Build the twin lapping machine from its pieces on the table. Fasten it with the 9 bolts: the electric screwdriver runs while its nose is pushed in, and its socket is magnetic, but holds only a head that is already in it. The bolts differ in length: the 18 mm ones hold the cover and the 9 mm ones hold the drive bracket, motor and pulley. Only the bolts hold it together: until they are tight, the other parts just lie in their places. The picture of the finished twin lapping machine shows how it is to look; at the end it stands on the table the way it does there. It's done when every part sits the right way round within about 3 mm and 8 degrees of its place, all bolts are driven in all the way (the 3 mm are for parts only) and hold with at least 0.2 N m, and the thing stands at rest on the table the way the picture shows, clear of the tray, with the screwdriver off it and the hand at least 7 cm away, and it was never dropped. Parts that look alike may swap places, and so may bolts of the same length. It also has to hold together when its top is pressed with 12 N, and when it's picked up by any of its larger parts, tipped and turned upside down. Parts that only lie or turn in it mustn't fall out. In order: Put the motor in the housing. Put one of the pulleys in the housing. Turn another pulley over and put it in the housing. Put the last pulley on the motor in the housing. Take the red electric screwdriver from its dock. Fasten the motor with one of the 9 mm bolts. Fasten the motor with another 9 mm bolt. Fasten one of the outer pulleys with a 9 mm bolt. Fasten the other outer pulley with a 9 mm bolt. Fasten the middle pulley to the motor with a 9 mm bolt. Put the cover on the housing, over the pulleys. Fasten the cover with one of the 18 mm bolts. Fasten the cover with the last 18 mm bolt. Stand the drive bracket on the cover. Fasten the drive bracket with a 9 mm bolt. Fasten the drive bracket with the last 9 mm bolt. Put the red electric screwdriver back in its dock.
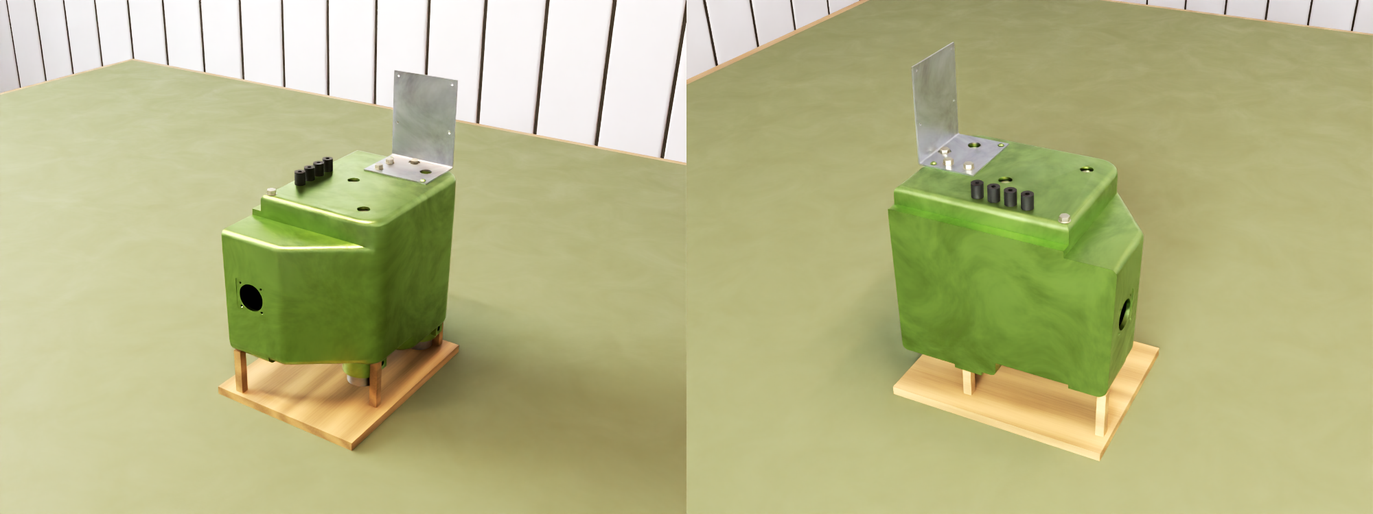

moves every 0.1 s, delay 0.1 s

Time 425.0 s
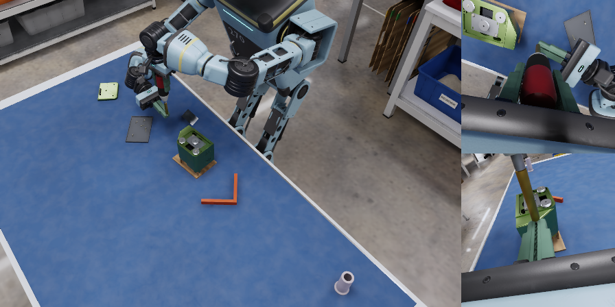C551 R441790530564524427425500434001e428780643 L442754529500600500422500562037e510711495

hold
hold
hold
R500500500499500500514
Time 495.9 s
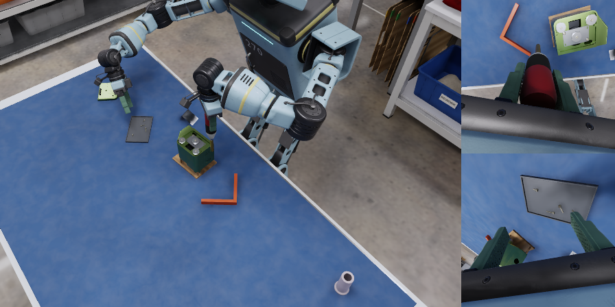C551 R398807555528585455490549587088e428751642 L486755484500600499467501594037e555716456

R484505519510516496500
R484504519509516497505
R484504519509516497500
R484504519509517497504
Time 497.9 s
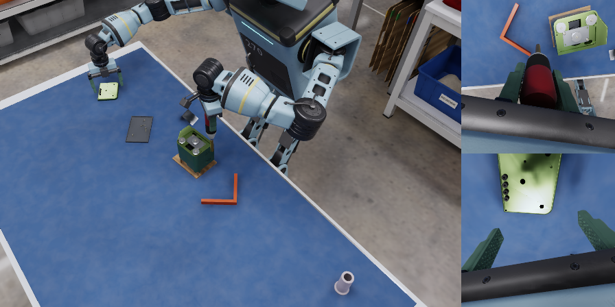C551 R367817598503600491593501537107e426745646 L486755484500600499467501594037e555716456

R490507521506517501500
R492505518505514501500
R494504513503510501500
R496503507502506501500
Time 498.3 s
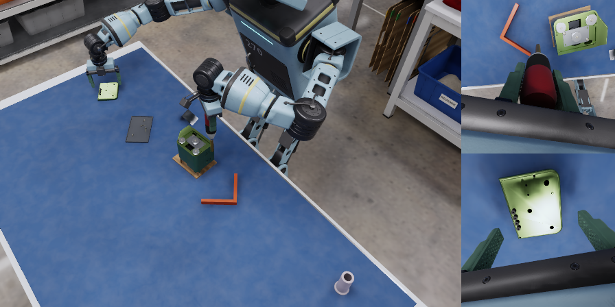C551 R363819606501600498599500515107e426746645 L486755484500600499467501594037e555716456

hold
hold
hold
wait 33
R500503501500500499500
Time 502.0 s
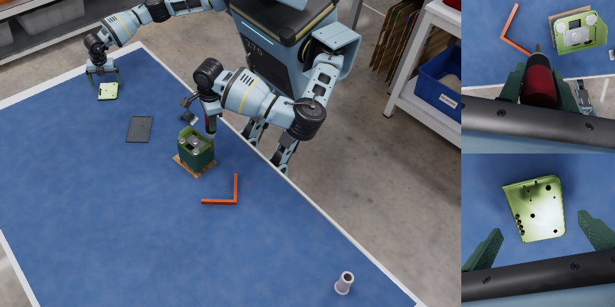C551 R362820607500600499599500511107e426746645 L486755484500600499467501594037e555716456

R500508501
R501516501
R501521501501501500493
R501520501
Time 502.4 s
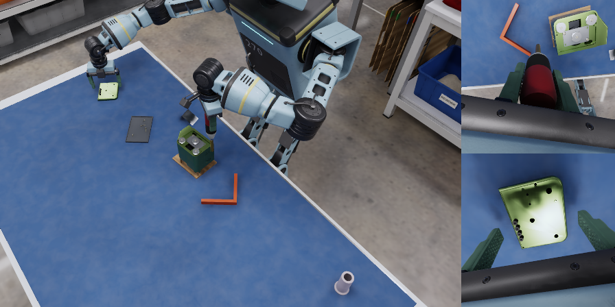C551 R362825607501600499599499511105e427748643 L486755484500600499467501594037e555716456

R500515500
R500509500
R500505500
R500503500
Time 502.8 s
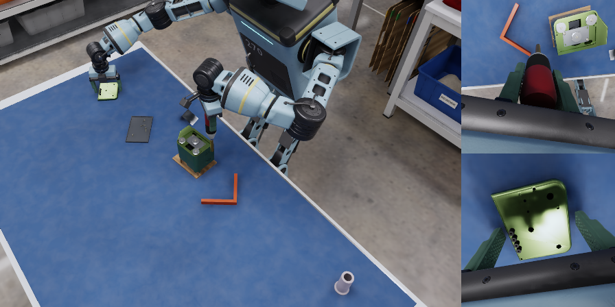C551 R362830607501600500599499510100e427751640 L486755484500600499467501594037e555716456

R500502500
hold
R500501500
hold
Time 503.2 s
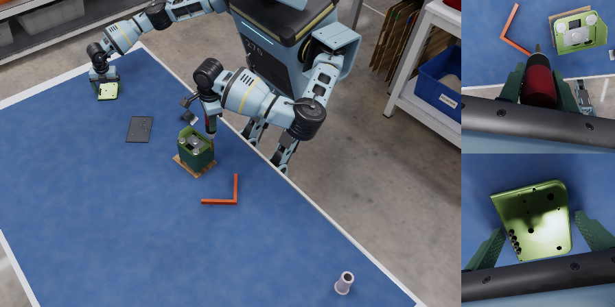C551 R362831607501600500599499510100e427751639 L486755484500600499467501594037e555716456

R500500500
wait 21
R500500500500500499460
R500500500500500499460
R500500500500500500460
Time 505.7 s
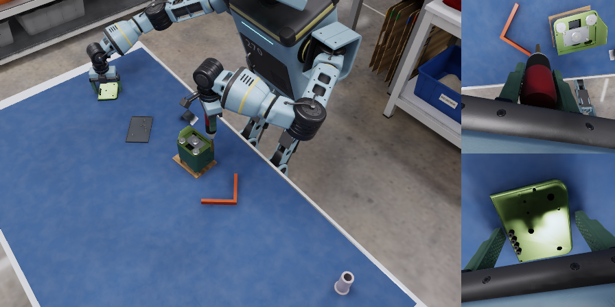C551 R362831607501600500599499510096e427752638 L486755484500600499467501594037e555716456

R500500500500500501490
R500500500500500500490
R500500500500500500490
hold
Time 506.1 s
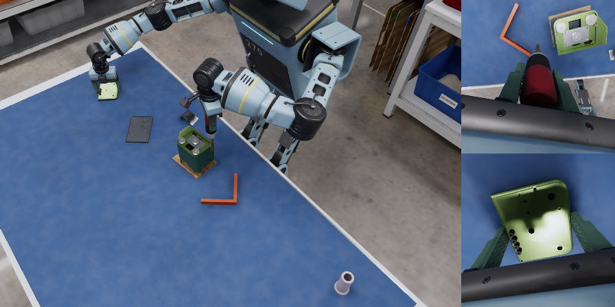C551 R362831607501600500599499510087e427752638 L486755485500600499467501594037e555716456

hold
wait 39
R500497500 L504499499
R500492500 L509499496
R501485499500498500500 L518499493
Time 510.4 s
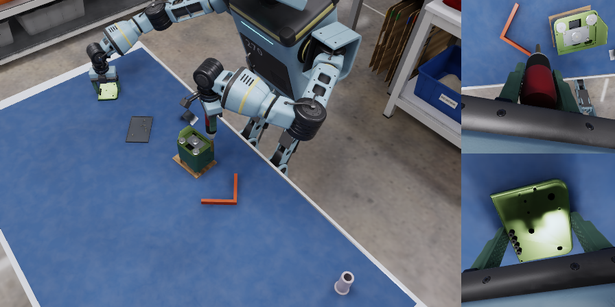C551 R362831607501600500599499510087e427751638 L486755484500600499467501595037e556716455

R503480496500496500500 L527499490
R507478492499492500500 L534499487
R511479489499488500500 L536499485
R514480486500484499500 L535500484
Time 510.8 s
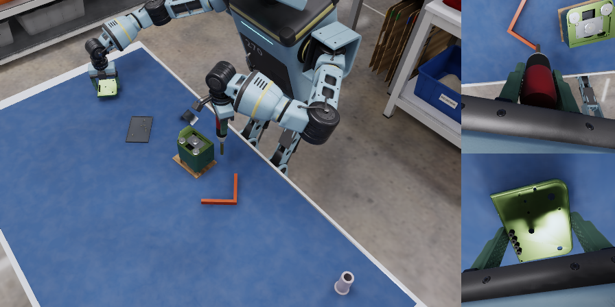C551 R363824605501600500599499517087e427748643 L497755480500600499467501594037e567717452

R515481484500482499500e498488509 L532501485
R516481484500481499500 L525501488
R517481484500481500500 L516499493
R516481484499481500500 L507498497
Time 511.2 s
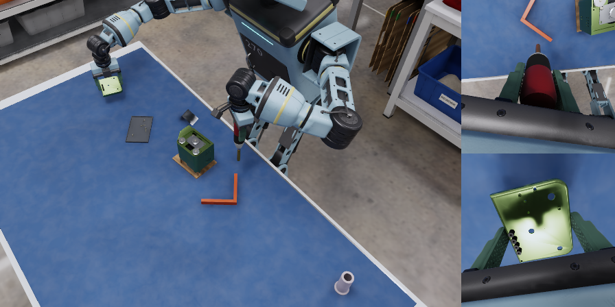C551 R370815599502600500591498541087e426743648 L510756474500600500467500594037e581719450

R516482485499481499500
R516482485500481499500 L500499500
R517481484500481500500
R516481484500482500500
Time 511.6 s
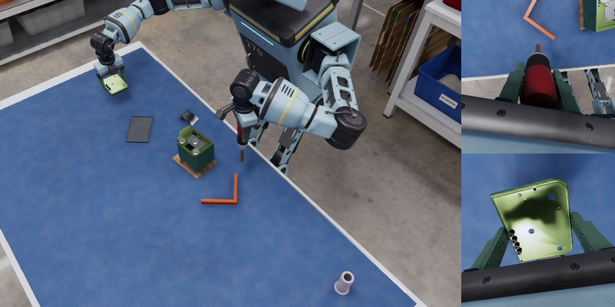C551 R377807593502600500575499566087e426740650 L512755473500600500467501595037e583719450

R515482485500482499500
R515483485500481499500
R516483484499481500500
R516483484499481500500
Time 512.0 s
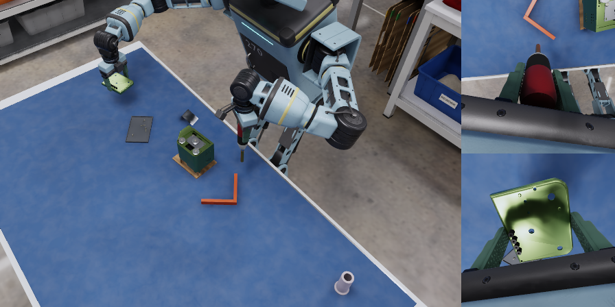C551 R384800586502600501554498584087e425738650 L512755473500600499467501594037e583719450

R516485484500482499500
R516489484500482499500
R515492484500481500500
R515495484500481500500
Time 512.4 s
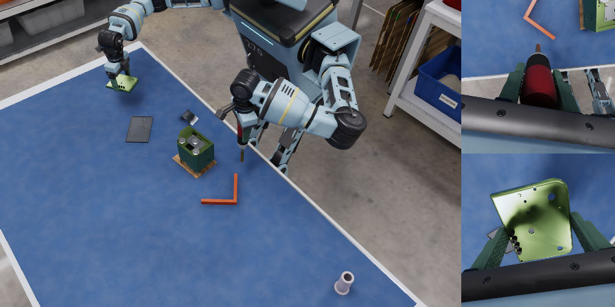C551 R391793579502600500529499596087e425736648 L512755473500600499467501594037e583719450

R516498484500482500500
R516500484499482500500
R516500484499481500500
R517500484500481500500
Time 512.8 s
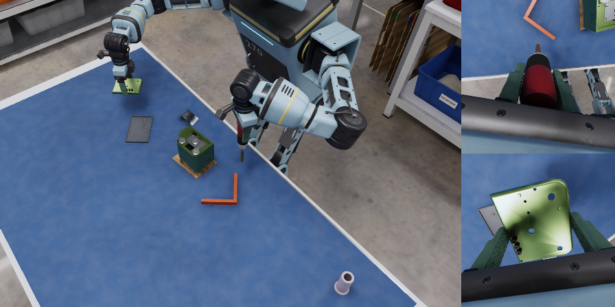C551 R398792573502600501501499600087e424737644 L512755473500600499467501594037e583719450

R517499484500482500500
R516499484500482500500e499497489
R516500484500481499500
R516500484499481499500
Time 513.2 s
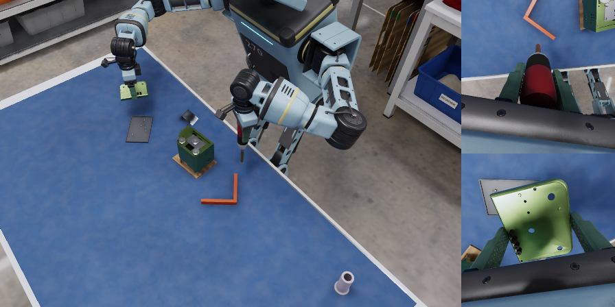C551 R405792566502600501474499596087e423737640 L512755473500600499467501594037e583719450

R517501484499482500500
R516499484500482501500
R517498485500481500500
R517499485500481500500
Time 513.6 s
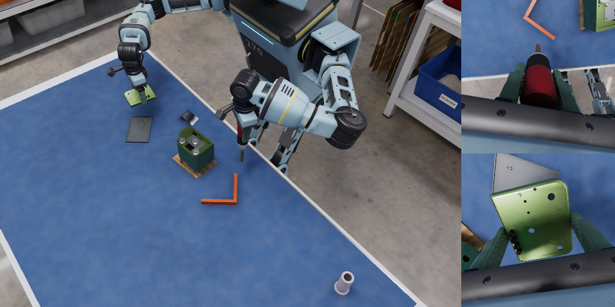C551 R412792559501600501448500585087e423737635 L512755473500600499467501594037e583719450

R516500484500482500500
R515500484500482500500
R516499485499481500500
R516499485499481500500
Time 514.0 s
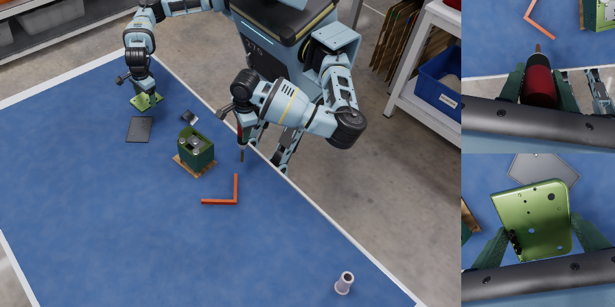C551 R419792552501600502426500568087e423737629 L512755473500600499467501594037e583719450

R516500484500482500500
R516500483500482500500
R516500483500481500500
R515500483500481500500
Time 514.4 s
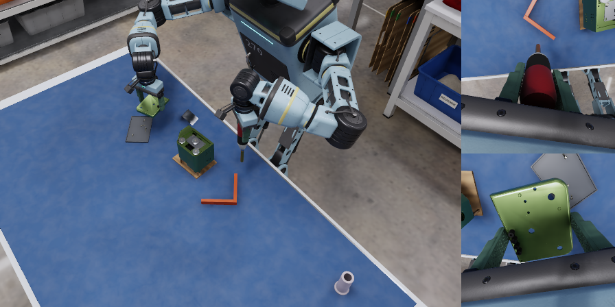C551 R426792546501600501410500544087e424738622 L512755473500600499467501594037e583719450

R515500484500482500500
R515500484500482500500
R516500484500481500500
R516499484499481500500
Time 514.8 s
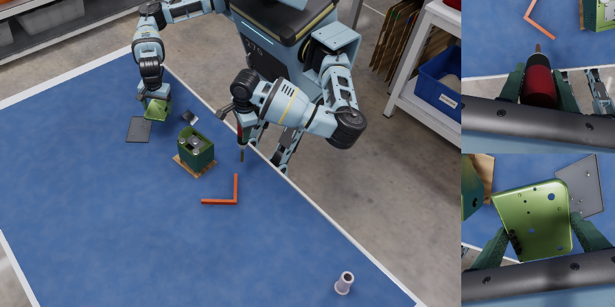C551 R432792539501600502402500518087e425738615 L512755473500600499467501594037e583719450

R516499484499482500500
R516499485500482500500
R517499484500481500500
R516499484500481500500
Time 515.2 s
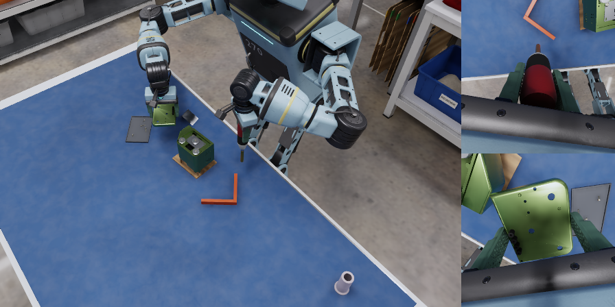C551 R439792532500600501401500490087e427738607 L512755473500600499467501594037e583719450

R516500484500481500500
R517500484500481500500
R517500484500481500500
R517500483500481500500
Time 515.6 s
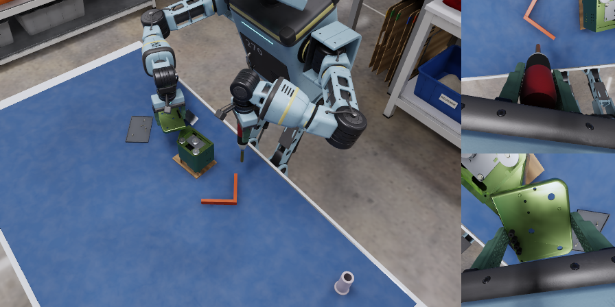C551 R446792525500600502408500462087e430737599 L512755473500600499467501594037e583719450

R516500483499481500500
R515500484499482500500
R514500486500484500500
R511500490500488500500
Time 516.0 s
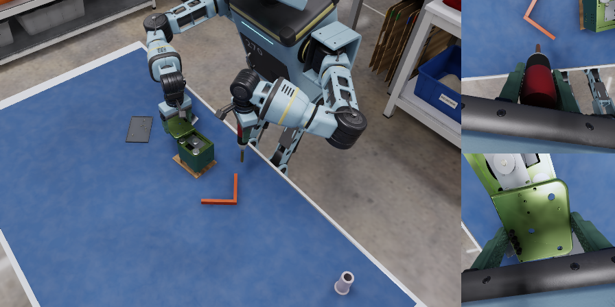C551 R453792518499600501422500438087e434737592 L512755473500600499467501594037e583719450

R507500494500492500500
R503500497500496500500
hold
R500499500
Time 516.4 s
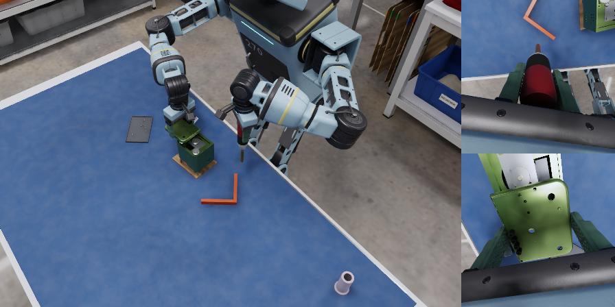C551 R456792514499600501431501428087e436737588 L512755473500600499467501594037e583719450

hold
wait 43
R501500499
R504500496
R509500492
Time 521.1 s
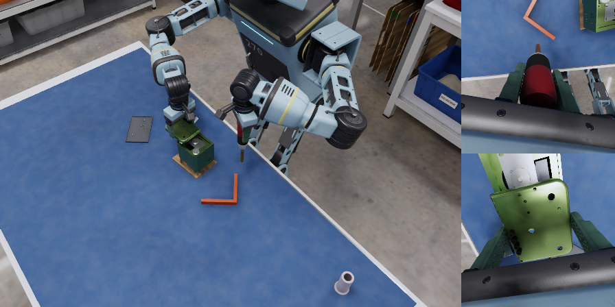C551 R457792514499600501431500428087e436737588 L512755473500600499467501594037e583719450

R515501488
R518502484499500500500
R519503482
R517504483499500501500
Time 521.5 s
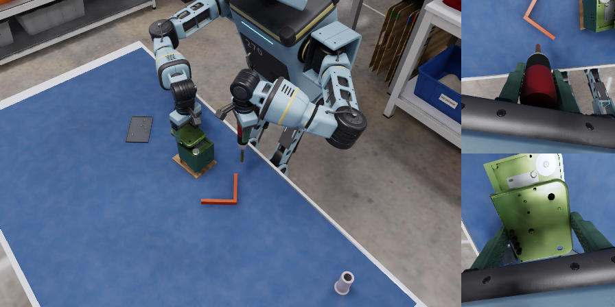C551 R463793508499600501431500428087e439737583 L512755473500600499467501594037e583719450

R512507488
R507508493
R503508497
R500506499
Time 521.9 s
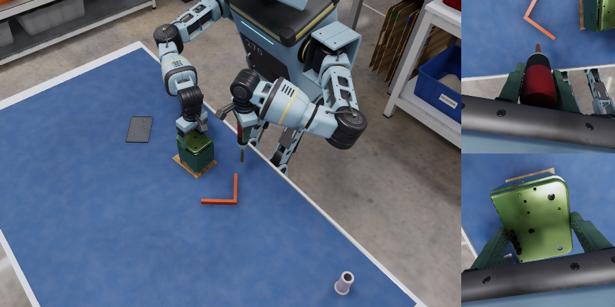C551 R468796504499600500431499428087e444739577 L512755473500600499467501594037e583719450

hold
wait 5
R500500500
R500502500
R500503500
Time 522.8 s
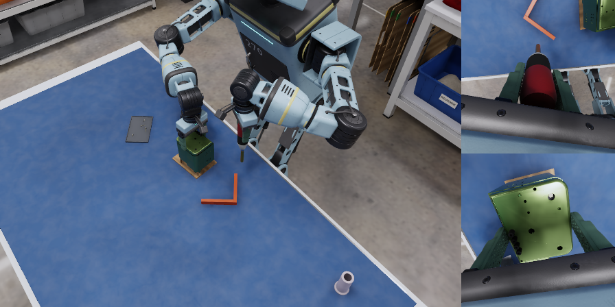C551 R468797504499600500431499428087e445739577 L512755473500600499467501594037e583719450

R500504500
R500504500
R500500500
R500499501
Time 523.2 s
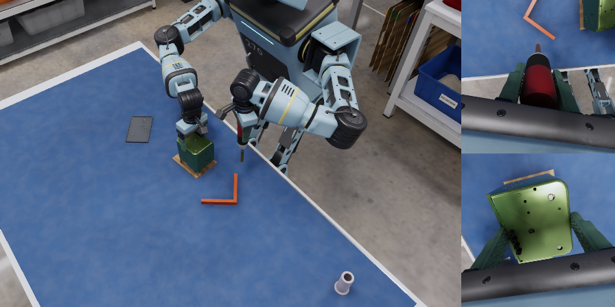C551 R468798503499600499431499428087e445740577 L512755473500600499467501594037e583719450

hold
hold
hold
hold
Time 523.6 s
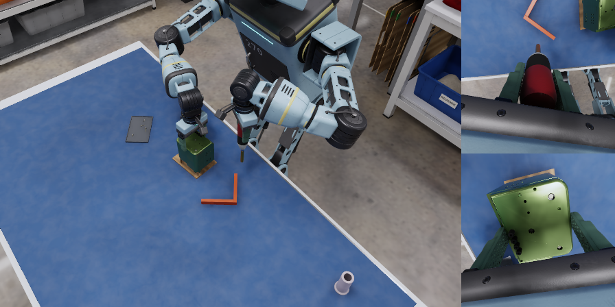C551 R468798504499600500431499428087e445740577 L512755473500600500467501594037e583719450

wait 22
R500500500500500500516
hold
hold
hold
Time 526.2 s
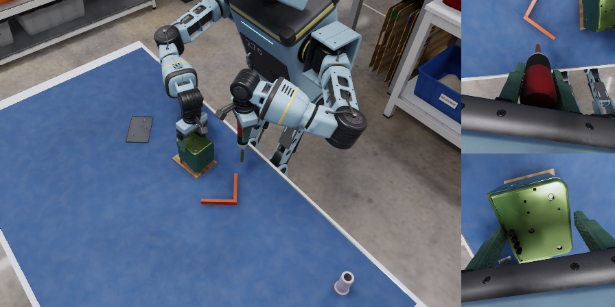C551 R467798503499600500431499428103e445740577 L512755473500600499467501594037e583719450

hold
hold
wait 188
R500498501
R500495501
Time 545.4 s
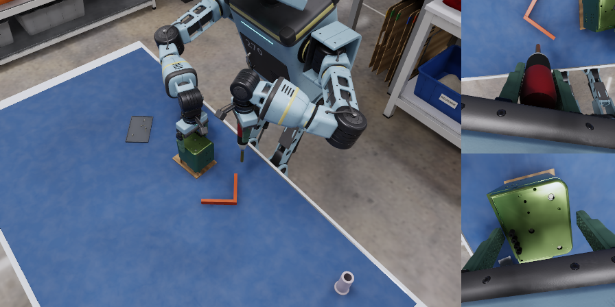C551 R468798504499600500431499428103e445740577 L512755473500600499467501594037e583719450

R500490500
R500486500
R501483500
R501483501
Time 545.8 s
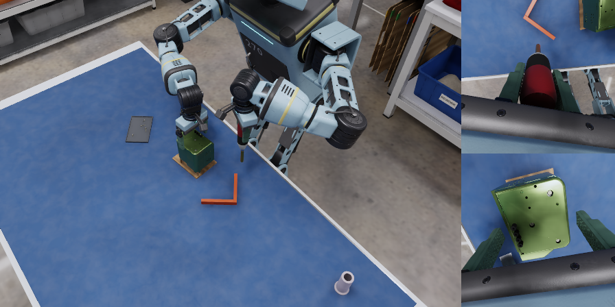C551 R468794504499600500431499428103e444738577 L512755473500600499467501594037e583719450

R501486501
R500491500
R500496500
hold
